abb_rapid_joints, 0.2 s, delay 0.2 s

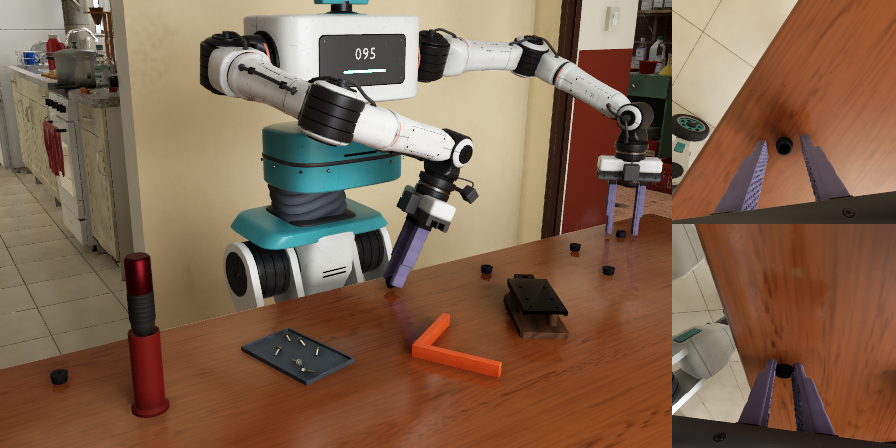R joints 81 -1 -108 97 -91 95 26, 289 -32 24, -12 -39 -91, 96 -28 -1, 22. L joints 72 90 -96 84 -88 66 -55, 341 604 19, 0 1 -100, 76 65 1, 44. Torso joints 342. Base. Camera 1196 -792 480, -79 54 -29, 57 82 0
T_ROB_R: MoveAbsJ [80.5,-0.8,-108.1,96.7,-91.0,95.1,25.9], vmax, fine, tool0;
T_ROB_R: g_MoveTo 21.7;
T_ROB_L: MoveAbsJ [72.1,89.9,-96.0,84.2,-87.9,66.2,-55.3], vmax, fine, tool0;
T_ROB_L: g_MoveTo 44.0;
Set_torso [341.8];
Set_base [0.0,0.0,0.0];

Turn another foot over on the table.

T_ROB_R: MoveAbsJ [78.9,-6.4,-110.2,88.4,-88.5,99.4,23.6], vmax, fine, tool0;
T_ROB_R: g_MoveTo 33.7;
T_ROB_L: MoveAbsJ [72.1,89.9,-96.0,84.0,-87.7,66.1,-55.5], vmax, fine, tool0;
